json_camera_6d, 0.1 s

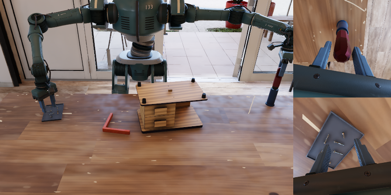R -496 50 1237, 0 85 53, -52 45 -72, 49. L 695 -133 1265, 0 85 52, 31 -50 81, 44. Base. Camera 753, 0 -85 -53
{"right": {"position": [-0.496, 0.050, 1.237], "rotation": [0.854, 0.277, -0.441, -0.521, 0.452, -0.724], "gripper": 0.049}, "left": {"position": [0.695, -0.133, 1.265], "rotation": [-0.952, -0.159, 0.262, 0.306, -0.499, 0.811], "gripper": 0.044}, "base": [0.000, 0.000, 0.000]}

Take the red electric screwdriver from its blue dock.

{"right": {"position": [-0.501, 0.066, 1.245], "rotation": [0.841, 0.285, -0.460, -0.541, 0.438, -0.718], "gripper": 0.018}, "left": {"position": [0.696, -0.113, 1.278], "rotation": [-0.953, -0.157, 0.260, 0.304, -0.498, 0.812], "gripper": 0.044}, "base": [0.000, 0.000, 0.000]}
